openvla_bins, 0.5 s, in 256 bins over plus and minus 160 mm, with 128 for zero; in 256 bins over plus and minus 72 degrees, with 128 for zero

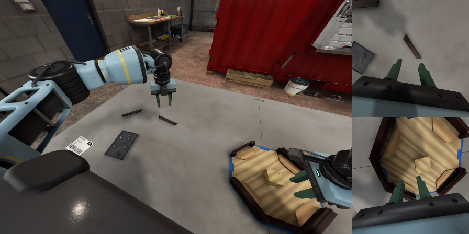R 374 215 358, 3 68 73, 33 -70 64, 33. L -57 -67 592, 0 72 70, 98 -14 14, 45. Base. Head 25 45. Camera 507, 0 -71 -70

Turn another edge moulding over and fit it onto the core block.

128 128 128 128 128 128 76 137 162 170 128 80 81 104 128 128 128 128 128
